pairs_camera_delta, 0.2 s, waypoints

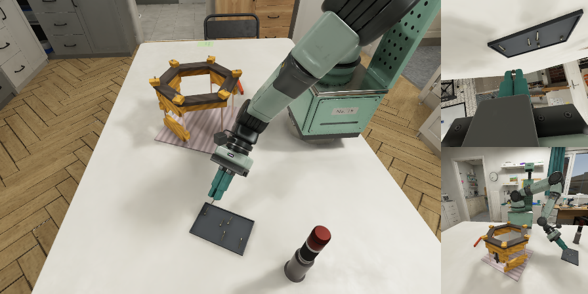R -12 122 591, -44 90 -2, 81 39 -43, 6. Camera 584, -1 -70 -72

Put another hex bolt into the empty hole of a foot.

position x=+1 y=-27 z=-7 rotation rx=+5.2 ry=+7.6 rz=+0.6 grip=-6
